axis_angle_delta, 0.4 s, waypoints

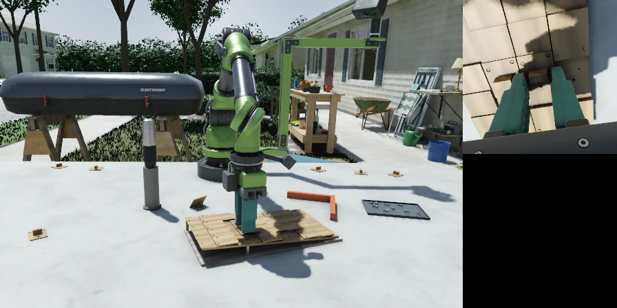R 494 52 47, 0 0 -100, 95 31 0, 26. Camera 1157 4 359, -97 2 -24, 2 100 1

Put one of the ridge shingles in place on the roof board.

position: 0.0 -0.5 2.0; rotation: -0.02 -0.01 1.00 0.5
